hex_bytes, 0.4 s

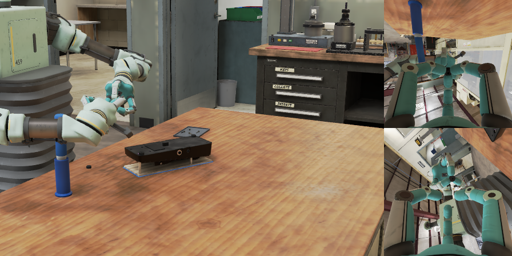R -242 347 1542, 4 -1 100, -86 50 4, 28, tips 0 -22 133, 19 11 132, -19 11 132. L -228 367 1593, -4 35 -94, 87 47 14, 10, tips 0 13 131, 12 -6 131, -11 -6 131. Base. Camera 576, 0 26 97, 100 0 0

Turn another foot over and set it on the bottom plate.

6D88AF60E4F8D40818CD08008008008008008008008008009F79A97D94C7D83803FFF8008008008008008007FC7FA80C800800800
